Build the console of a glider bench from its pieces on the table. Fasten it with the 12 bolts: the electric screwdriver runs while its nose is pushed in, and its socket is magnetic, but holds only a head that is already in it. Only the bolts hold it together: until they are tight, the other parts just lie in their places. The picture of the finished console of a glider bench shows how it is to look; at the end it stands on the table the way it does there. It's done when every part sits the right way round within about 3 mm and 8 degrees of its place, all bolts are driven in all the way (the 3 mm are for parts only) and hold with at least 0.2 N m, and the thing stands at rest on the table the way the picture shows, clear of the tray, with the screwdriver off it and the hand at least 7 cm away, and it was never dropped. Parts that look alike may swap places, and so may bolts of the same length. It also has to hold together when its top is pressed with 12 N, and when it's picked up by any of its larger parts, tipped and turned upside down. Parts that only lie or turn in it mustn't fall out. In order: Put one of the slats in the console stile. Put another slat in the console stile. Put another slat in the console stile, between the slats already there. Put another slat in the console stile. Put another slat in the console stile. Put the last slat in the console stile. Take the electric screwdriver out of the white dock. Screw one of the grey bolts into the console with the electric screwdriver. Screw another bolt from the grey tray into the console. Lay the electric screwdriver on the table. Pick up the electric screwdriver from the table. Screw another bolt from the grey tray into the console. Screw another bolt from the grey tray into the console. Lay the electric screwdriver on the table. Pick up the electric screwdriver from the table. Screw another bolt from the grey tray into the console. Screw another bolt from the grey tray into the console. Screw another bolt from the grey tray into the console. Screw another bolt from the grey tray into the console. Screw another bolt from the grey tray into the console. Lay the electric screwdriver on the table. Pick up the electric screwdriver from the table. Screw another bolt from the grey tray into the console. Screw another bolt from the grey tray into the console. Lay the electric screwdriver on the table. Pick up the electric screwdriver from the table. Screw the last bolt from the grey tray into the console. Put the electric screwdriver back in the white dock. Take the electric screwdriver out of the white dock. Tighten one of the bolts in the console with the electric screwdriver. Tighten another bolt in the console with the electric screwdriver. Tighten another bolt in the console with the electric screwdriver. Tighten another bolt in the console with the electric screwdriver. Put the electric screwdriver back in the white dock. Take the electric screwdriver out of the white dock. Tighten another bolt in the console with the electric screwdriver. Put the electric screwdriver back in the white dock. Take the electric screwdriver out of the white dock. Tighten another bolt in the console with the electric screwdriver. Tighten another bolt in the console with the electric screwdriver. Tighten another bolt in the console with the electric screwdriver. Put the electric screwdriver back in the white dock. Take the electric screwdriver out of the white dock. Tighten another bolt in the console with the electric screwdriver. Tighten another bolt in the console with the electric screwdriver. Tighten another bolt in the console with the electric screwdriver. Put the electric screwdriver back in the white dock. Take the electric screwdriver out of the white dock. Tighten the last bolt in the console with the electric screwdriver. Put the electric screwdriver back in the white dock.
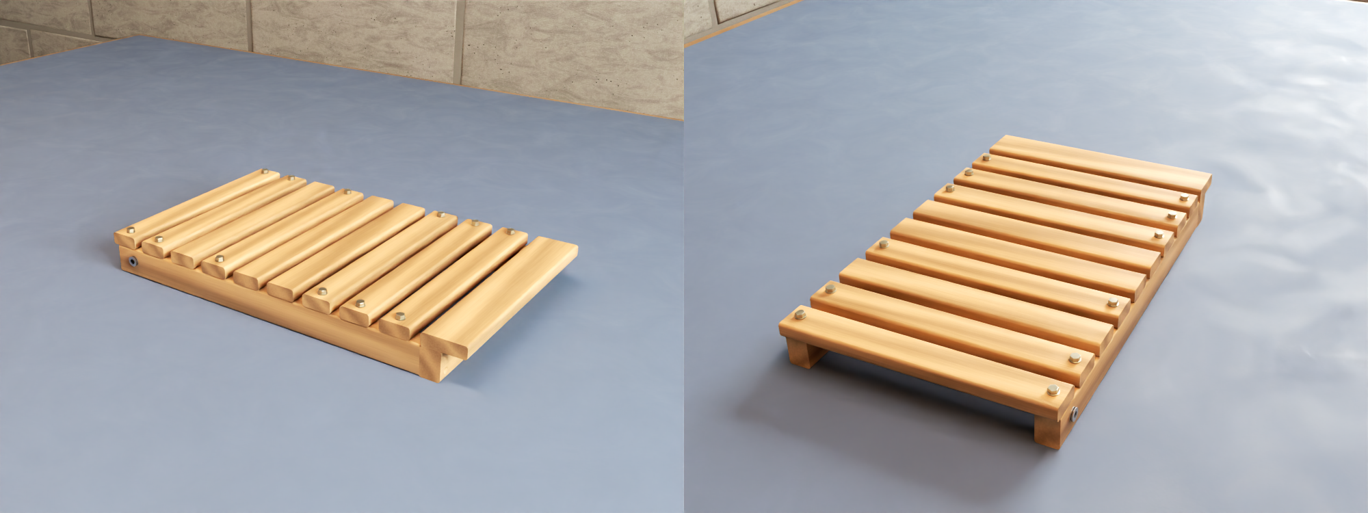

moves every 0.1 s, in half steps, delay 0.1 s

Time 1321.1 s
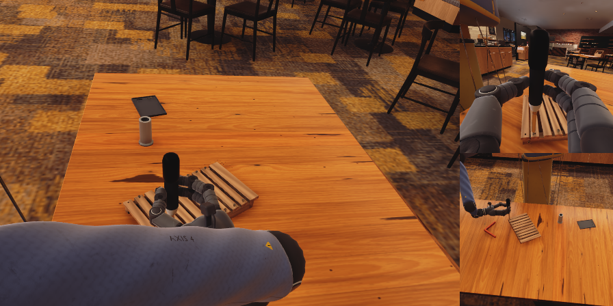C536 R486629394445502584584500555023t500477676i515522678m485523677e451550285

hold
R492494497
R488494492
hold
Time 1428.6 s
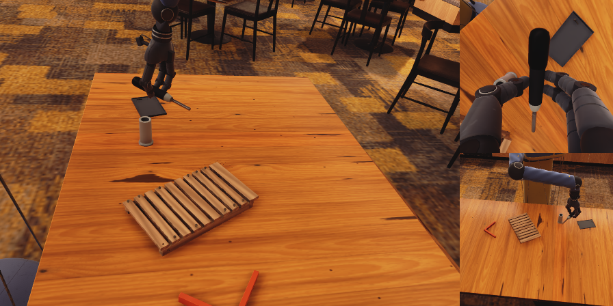C536 R450639529484599507542501591023t500477676i515522678m485522678e497526426

R415482534512466512500
R416482533511468511500e488508529
R419484534513470510500
R422484536513470510500
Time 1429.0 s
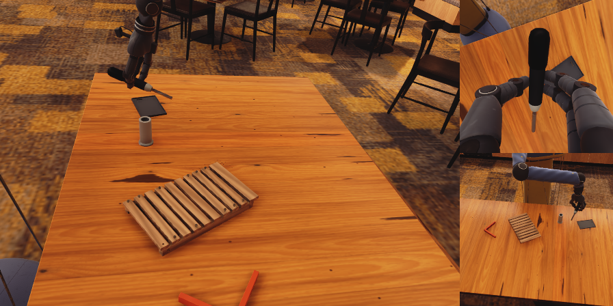C536 R431636536474596509518495598023t500477676i515522678m485522678e494528433

R425486532513470510500e487510525
R425486532515472509500
R426488531515472509500
R426490531515472509500
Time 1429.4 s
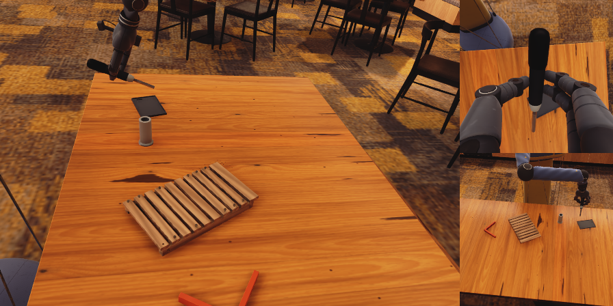C536 R417634543467593512499487599023t500477676i515522678m485522678e492530438

R428498531515474509500e483518527
R430506530515476509500
R441532525514480507500
R454564520510484504500
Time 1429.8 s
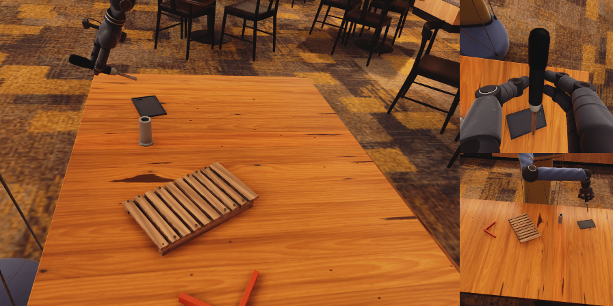C536 R401634550458590514480475595023t500477676i515522678m485522678e488534445

R469584513508490503500e476556510
R481584510505494502500
R492566506504496500500
R502544504
